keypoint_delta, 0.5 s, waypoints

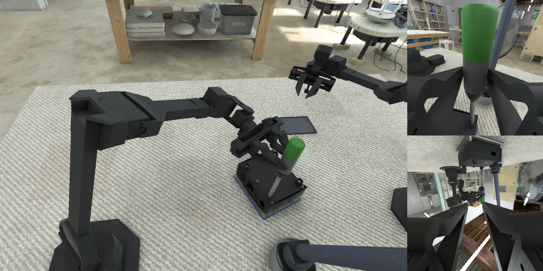R 357 442 625, -53 9 -84, 85 0 -53, 22. L 202 398 299, 60 13 -79, -79 0 -61, 32. Camera 625, 3 73 68, 100 -5 0

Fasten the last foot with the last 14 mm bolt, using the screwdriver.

R500499499504501498496501503 L498500498504500503497500498
